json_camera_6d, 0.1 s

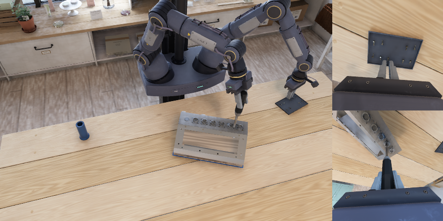R 305 -30 1112, 27 82 51, 70 -53 48, 28. L 664 -79 1492, 1 67 74, -82 44 -38, 7. Base. Camera 1092, -1 -67 -75
{"right": {"position": [0.305, -0.030, 1.112], "rotation": [-0.660, -0.231, 0.715, 0.701, -0.531, 0.476], "gripper": 0.028}, "left": {"position": [0.664, -0.079, 1.492], "rotation": [0.578, 0.604, -0.549, -0.816, 0.435, -0.381], "gripper": 0.007}, "base": [0.000, 0.000, 0.000]}

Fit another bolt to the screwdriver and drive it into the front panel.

{"right": {"position": [0.305, -0.030, 1.114], "rotation": [-0.660, -0.230, 0.715, 0.701, -0.531, 0.476], "gripper": 0.000}, "left": {"position": [0.664, -0.079, 1.492], "rotation": [0.578, 0.604, -0.549, -0.816, 0.435, -0.381], "gripper": 0.009}, "base": [0.000, 0.000, 0.000]}
